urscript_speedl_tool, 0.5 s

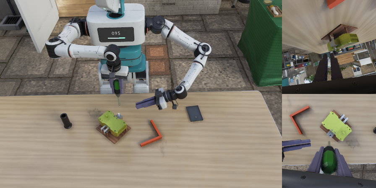R -149 915 843, -1 100 1, -99 -1 16, 32. L -43 1051 849, -92 38 -4, -1 -11 -99, 9. Base. Camera 1173, -2 75 67, 100 3 0

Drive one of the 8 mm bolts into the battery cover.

speedl(in_tool([0.046, 0.097, 0.058, 0.00, 0.00, 0.00]), a=5) # right
rq_move(255) # right
speedl(in_tool([0.137, -0.014, -0.182, 0.24, 0.72, 0.71]), a=5) # left
rq_move(228) # left
set_base([0.000, 0.000, 0.000])
